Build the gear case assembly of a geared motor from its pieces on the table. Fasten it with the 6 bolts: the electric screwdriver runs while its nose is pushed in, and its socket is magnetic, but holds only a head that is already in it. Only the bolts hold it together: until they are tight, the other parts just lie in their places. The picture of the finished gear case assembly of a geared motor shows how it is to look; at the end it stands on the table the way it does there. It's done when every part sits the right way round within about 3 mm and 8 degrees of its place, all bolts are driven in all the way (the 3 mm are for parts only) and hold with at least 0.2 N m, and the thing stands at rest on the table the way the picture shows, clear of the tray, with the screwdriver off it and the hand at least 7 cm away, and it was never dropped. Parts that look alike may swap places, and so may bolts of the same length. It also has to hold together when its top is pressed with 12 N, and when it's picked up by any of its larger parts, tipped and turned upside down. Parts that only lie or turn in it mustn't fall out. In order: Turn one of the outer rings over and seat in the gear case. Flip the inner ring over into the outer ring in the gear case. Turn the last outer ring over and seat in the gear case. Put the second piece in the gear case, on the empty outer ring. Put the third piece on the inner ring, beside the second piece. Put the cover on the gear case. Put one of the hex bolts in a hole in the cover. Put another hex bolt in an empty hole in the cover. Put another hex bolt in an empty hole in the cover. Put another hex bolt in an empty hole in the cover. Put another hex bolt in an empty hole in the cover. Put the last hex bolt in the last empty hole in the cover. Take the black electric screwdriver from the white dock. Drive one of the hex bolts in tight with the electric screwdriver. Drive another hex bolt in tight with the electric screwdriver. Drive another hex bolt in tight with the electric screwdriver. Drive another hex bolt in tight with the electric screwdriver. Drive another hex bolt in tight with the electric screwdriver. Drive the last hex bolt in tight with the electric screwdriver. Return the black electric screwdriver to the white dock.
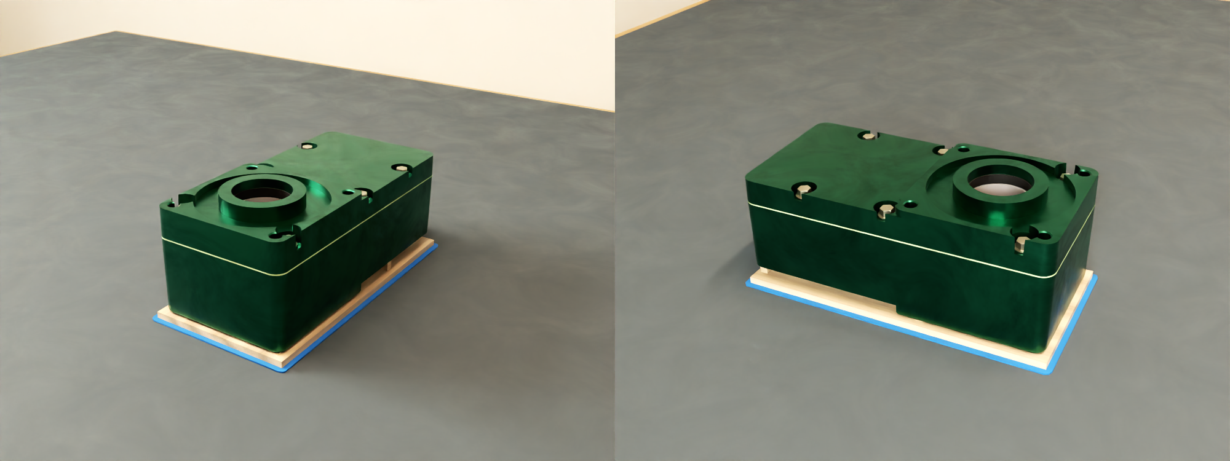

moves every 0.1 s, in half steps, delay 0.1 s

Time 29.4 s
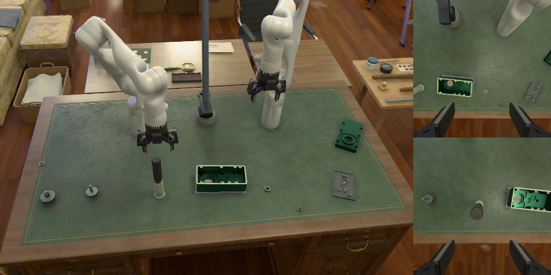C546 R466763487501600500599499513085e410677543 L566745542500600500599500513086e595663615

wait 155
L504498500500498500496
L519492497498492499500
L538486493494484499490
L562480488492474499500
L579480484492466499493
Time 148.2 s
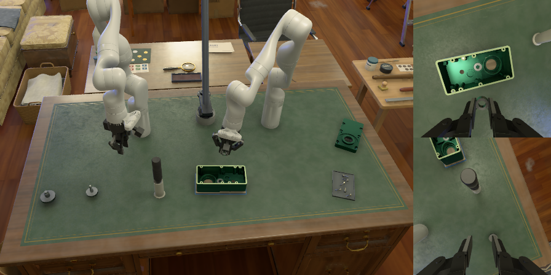C546 R430770497501600499469500405034e415666571 L530802519493600501402493518021e584677560

R500502500 L518568473496498485500
L509566480
L506566485
L505564489
L505558493
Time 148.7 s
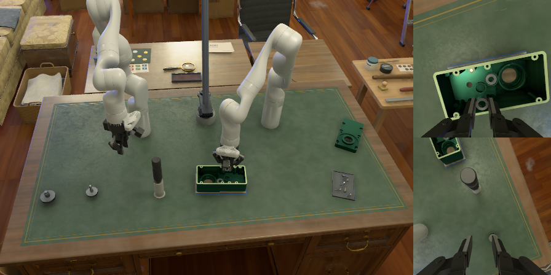C546 R430770497501600499469500405034e415666570 L533819514500600500402500517021e578685550

L503546499
L502530501
L502514501
hold
hold
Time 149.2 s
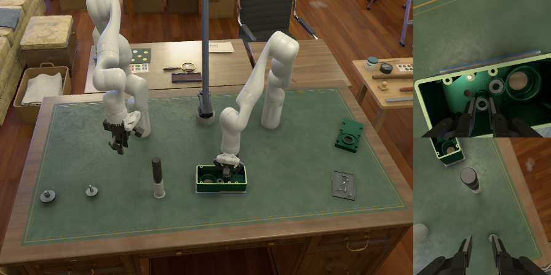C546 R430770497501600499469500405034e415666570 L534826514499600500402500518021e575688547

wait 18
L500502500
L500510500501500498500
L500516500502500496500
L500516500
L500512500
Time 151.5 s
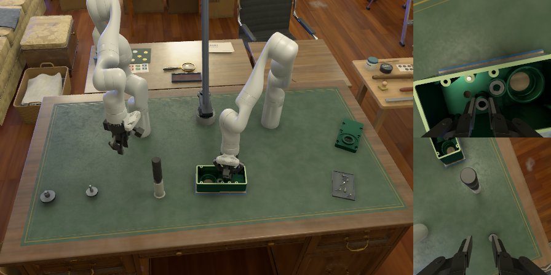C546 R430770497501600499469500405034e415666570 L534829514501600500402501517021e574689545

L500510500
L499508502
hold
hold
hold
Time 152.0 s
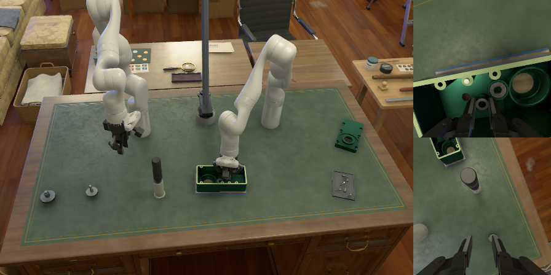C546 R430770497501600499469500405034e415666570 L534830514501600500402501517021e573690545

hold
hold
hold
hold
L498502499500500500514
L498502499502500501507
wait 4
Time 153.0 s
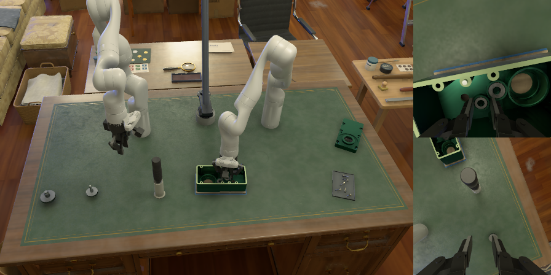C546 R430770497501600499469500405034e415666570 L533830513500600501402500518028e574690544

hold
hold
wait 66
R494504499500498500500 L502492501
R481514498500496500500 L504474502
R463532499500494500500 L504446500
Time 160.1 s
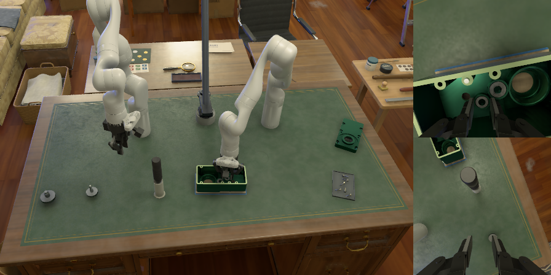C546 R429771497501600499471500404034e415666570 L534828514501600501402501518028e574689545

R442552497500492500500 L506420501
R431566494500488500496 L523412501e544458545
R429570493500486500500 L553422503
R431570492500486500500 L585442506500500500500
R427572492499488502500 L601458509
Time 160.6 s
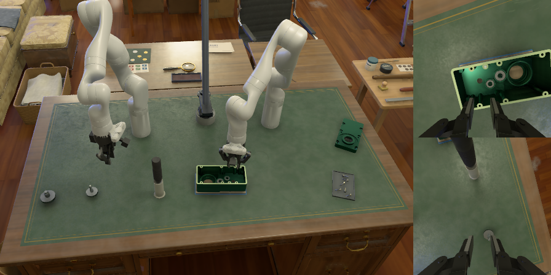C546 R412787495501600500481500402030e406669563 L544809515501600500402501518028e586678558

R424576493499486502500 L607470509
R426572494497486501500 L606474507
R432570497498486499500 L604474506500500500500
R441564494498486499500 L601474509
R454560495499490502500 L601476509
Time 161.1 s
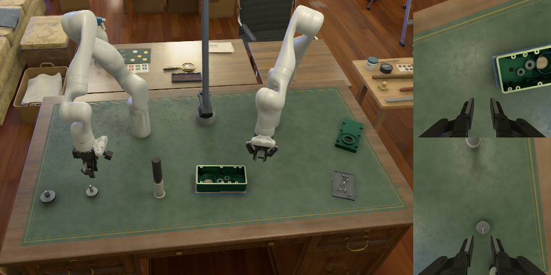C546 R394806493501600500494500400030e392677554 L572802517500600499402500518028e600672571

R468556497 L601474509
R484548497499498502495 L597472507
R493538497 L587476509
R499524497 L570484509
L548490505e519498517
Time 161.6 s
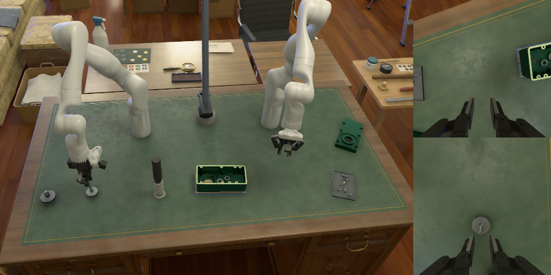C546 R389818493500600500496500400024e387682548 L595796520500600500402500518028e607669582

R500502500 L527496503
hold
L504500502
hold
hold
hold
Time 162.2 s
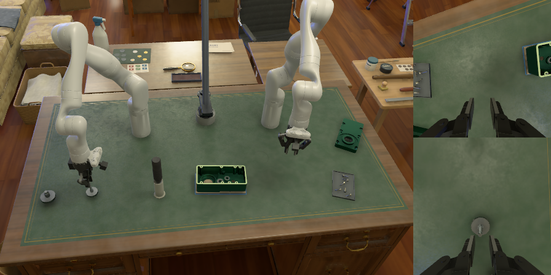C546 R389818493500600499496499400025e388682548 L599795520501600500402501518028e609668583

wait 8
R499506502
R500520504501500498500
R501534507
R502540505
R502536501
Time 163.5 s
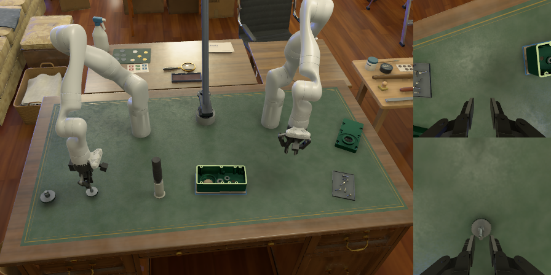C546 R389823493501600500496500400025e386684545 L599795520501600500402501518028e609668583

R500532500
R498520499
hold
R501500498
hold
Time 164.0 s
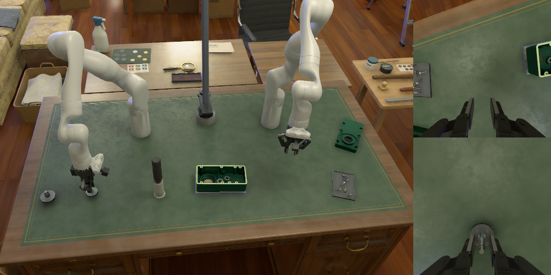C546 R389828493501600500496500400025e385687542 L599795520501600500402501518028e609668583

R500500500500500500475
hold
hold
hold
hold
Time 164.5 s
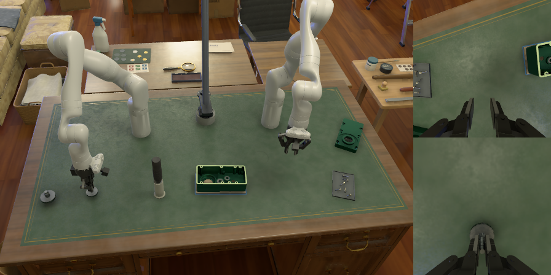C546 R389828493501600500496500400009e385687541 L599795520501600500402501518028e609668583

hold
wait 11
R501490498
R503474499
R509460504
R518454510
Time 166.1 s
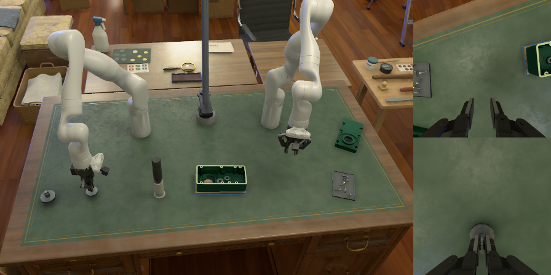C546 R390825493501600500496500400009e386684544 L599795520501600500402501518028e609668583

R531458518500492500500
R545466522500480500500
R561472531500470500500
R574466536500468500500
R584460543500466500500
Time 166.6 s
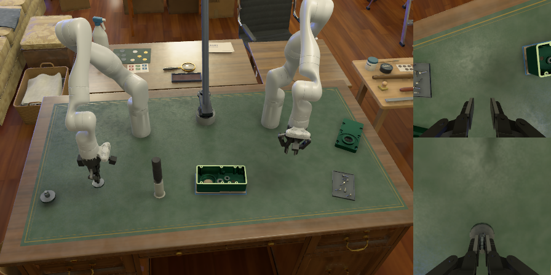C546 R401816499500600499511499401009e394677553 L599795520501600500402501518028e609668583

R589456541501466498500
R590456539501466498500
R590458539503466499500
R591460542502466501500
R593462542500466500500
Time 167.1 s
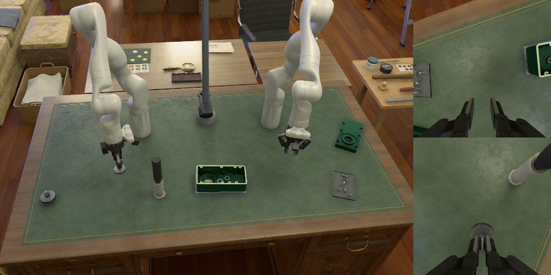C546 R424805510500600500541499409009e406669564 L599795520501600500402501518028e609668583

R594464539501466498500
R595466532501464498500
R599472528501464498500
R604476527501464498500
R609482521503464499500
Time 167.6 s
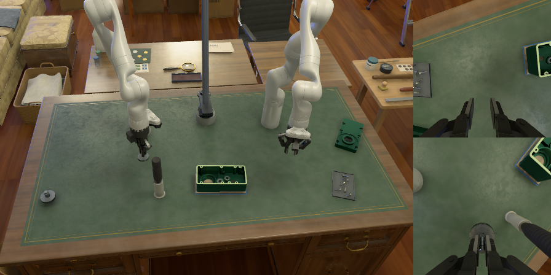C546 R449796519501600499567499426009e415666569 L599795520501600500402501518028e609668583

R610486513500462500500
R609494504500464500500
R611500500501464498500
R610506497501466498500
R609510495501466498500
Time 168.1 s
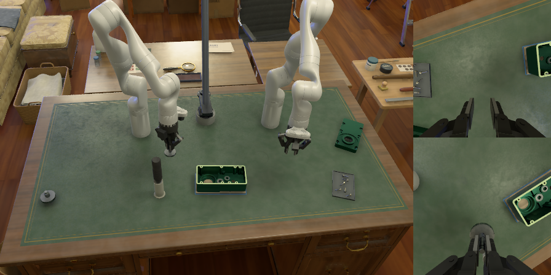C546 R478794522501600501588500452009e422671551 L599795520501600500402501518028e609668583

R607512490498466499500
R605512484498466499500
R606514482498466499500
R605516480500466500500
R604518482500466500500
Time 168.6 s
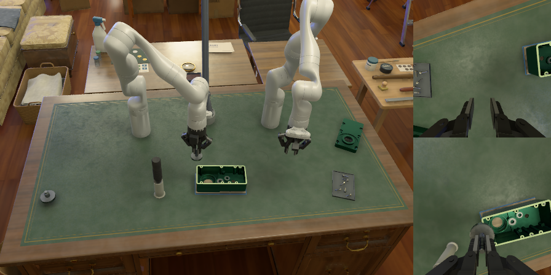C546 R503797519501600501598500478009e436679534 L599795520501600500402501518028e609668583

R599520482498466499500
R585524485498466499500
R565526487499470497500
R549534488499480497500
R543544492499490497500e538540473
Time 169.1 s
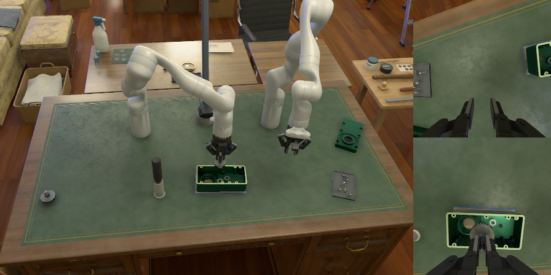C546 R527804515500600501599500510009e456695520 L599795520501600500402501518028e609668583

R534552497
R522556499
R512552498
R504542500
R503522497
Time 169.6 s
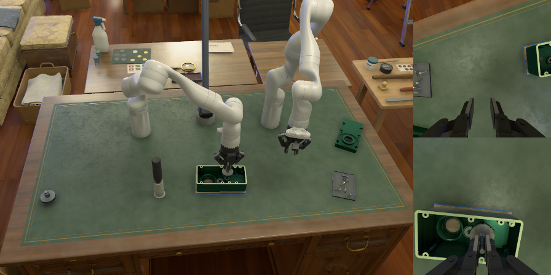C546 R534818514501600501599499513009e464703516 L599795520501600500402501518028e609668583

R501508498
hold
hold
hold
hold
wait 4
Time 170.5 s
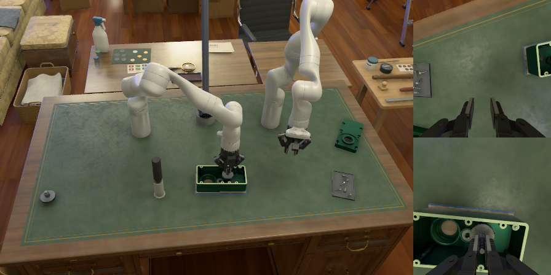C546 R534820514501600501599499513009e464703515 L599795520501600500402501518028e609668583

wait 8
R500504500499500502500
R500512500
R499514502
R499512502
R500508500
R500508500
